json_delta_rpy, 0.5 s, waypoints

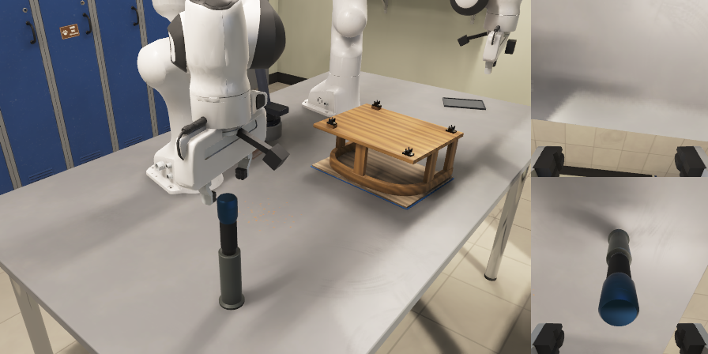R 455 -630 250, 3 0 -100, 19 -98 1, 80. L 523 441 230, 0 0 -100, -17 99 0, 80. Camera 938 -1093 620, -58 67 -47, 76 65 0

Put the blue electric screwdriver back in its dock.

{"right": {"position": {"x": 0.7, "y": 0.7, "z": 40.8}, "rotation": {"roll": 0.2, "pitch": 0.1, "yaw": 0.1}}, "left": {"position": {"x": 0.0, "y": -0.1, "z": 0.1}}}
